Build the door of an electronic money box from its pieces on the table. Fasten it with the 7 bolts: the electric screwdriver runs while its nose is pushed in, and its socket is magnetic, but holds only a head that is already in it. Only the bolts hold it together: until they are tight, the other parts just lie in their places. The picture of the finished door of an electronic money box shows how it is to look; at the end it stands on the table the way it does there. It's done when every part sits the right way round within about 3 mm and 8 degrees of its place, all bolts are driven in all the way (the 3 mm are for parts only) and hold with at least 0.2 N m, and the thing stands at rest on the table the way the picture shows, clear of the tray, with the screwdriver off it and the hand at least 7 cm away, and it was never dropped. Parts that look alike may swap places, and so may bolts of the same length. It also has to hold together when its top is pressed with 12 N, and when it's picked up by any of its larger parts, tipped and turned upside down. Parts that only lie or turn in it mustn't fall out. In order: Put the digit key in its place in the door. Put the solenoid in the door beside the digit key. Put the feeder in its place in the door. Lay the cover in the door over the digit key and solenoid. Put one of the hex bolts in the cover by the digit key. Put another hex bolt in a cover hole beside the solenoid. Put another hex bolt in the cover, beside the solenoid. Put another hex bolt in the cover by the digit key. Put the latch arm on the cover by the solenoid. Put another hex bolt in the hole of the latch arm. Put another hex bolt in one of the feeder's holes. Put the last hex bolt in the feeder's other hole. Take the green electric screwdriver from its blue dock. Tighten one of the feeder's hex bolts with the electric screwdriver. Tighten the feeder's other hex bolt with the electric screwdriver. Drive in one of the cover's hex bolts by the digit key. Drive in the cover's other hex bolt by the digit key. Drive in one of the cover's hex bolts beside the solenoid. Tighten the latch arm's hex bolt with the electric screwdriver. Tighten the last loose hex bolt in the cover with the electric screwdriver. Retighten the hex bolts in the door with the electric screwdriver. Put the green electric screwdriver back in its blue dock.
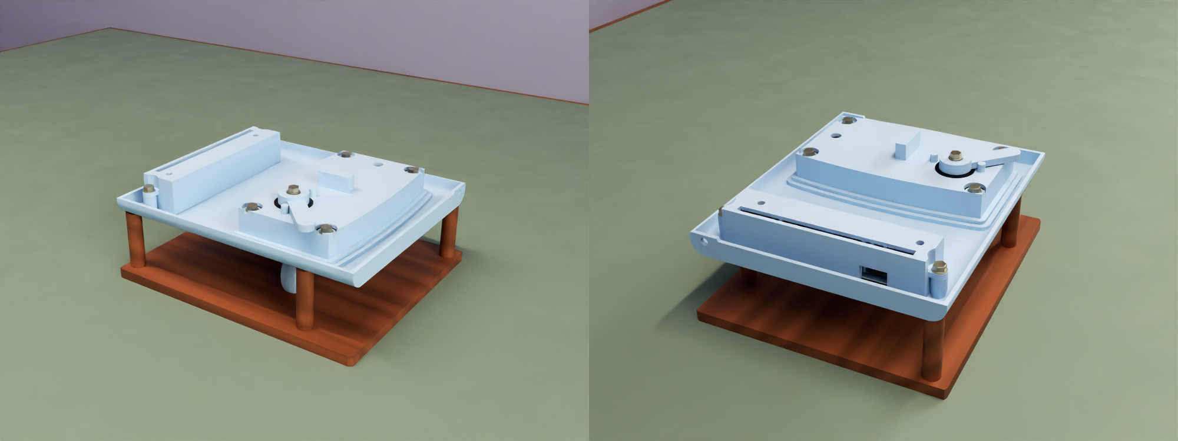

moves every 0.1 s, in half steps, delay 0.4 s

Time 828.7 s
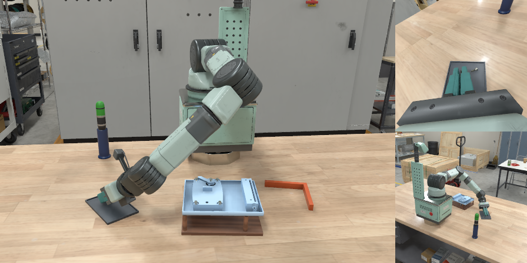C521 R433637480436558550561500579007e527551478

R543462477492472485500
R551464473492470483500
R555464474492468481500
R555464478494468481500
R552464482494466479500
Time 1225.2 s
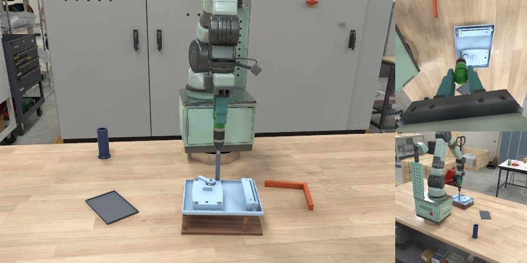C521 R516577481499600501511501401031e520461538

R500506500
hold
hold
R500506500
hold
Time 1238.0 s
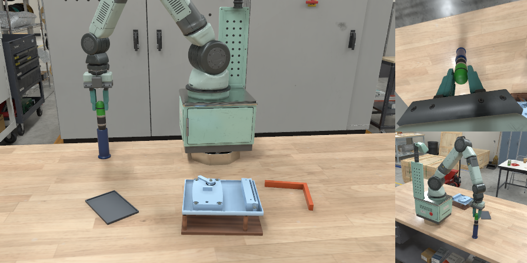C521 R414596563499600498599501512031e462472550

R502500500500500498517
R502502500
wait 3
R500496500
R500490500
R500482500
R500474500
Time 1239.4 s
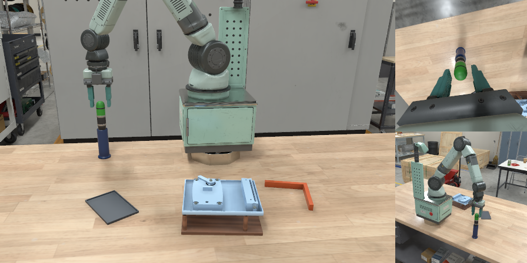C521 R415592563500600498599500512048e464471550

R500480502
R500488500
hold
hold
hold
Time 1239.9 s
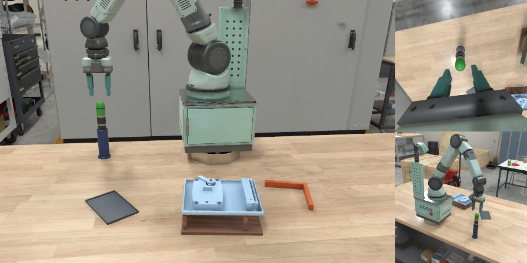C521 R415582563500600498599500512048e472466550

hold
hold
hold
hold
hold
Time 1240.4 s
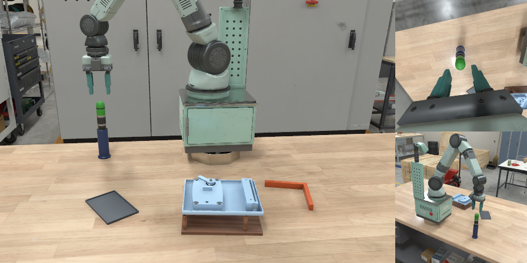C521 R415581563500600498599500512048e473466551

hold
hold
hold
hold
hold
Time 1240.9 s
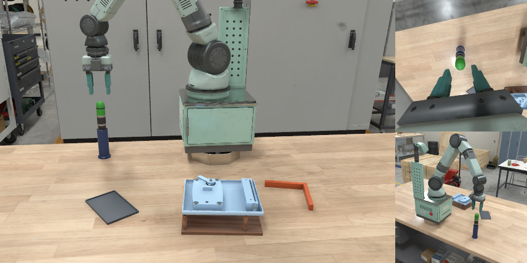C521 R415581563500600498599500512048e473466551

done
